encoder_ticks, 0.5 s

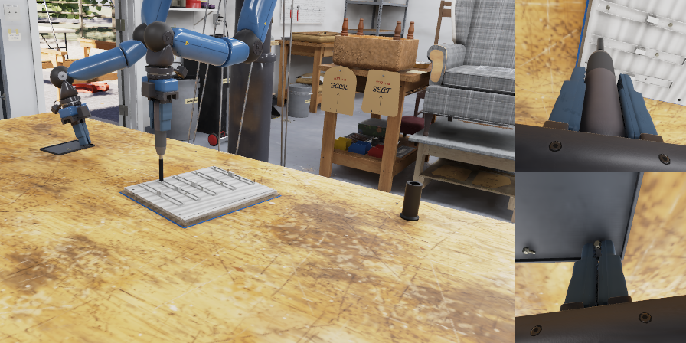R joints 27 9 63 15 -86 -135, 407 -318 780, -8 33 -94, -97 -26 0, 6. L joints -8 14 88 0 -102 0, 519 153 938, 0 0 -100, 14 99 0, 31. Torso joints 810. Base. Camera 1426 1058 1244, -79 -52 -32, -56 83 5
2354,2155,2765,2218,1071,516,6,1955,2208,3049,2048,888,2051,31,810,0,0,2048

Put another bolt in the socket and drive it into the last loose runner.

2358,2159,2759,2216,1071,512,3,1957,2216,3038,2048,890,2048,0,810,0,0,2048
